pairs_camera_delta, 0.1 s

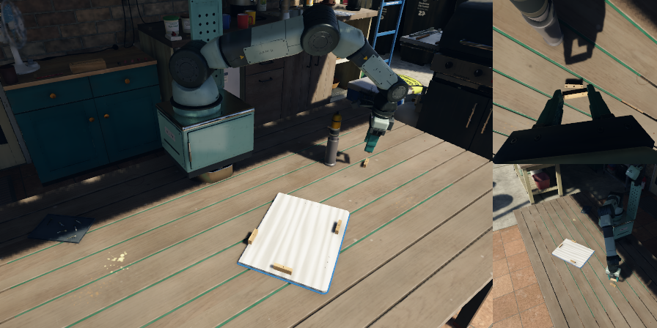R 432 -70 1222, -10 76 64, 26 -61 75, 46. Camera 697, 1 -84 -55

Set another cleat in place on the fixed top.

position x=-15 y=+28 z=-42 rotation rx=+1.4 ry=-2.1 rz=+4.5 grip=-10
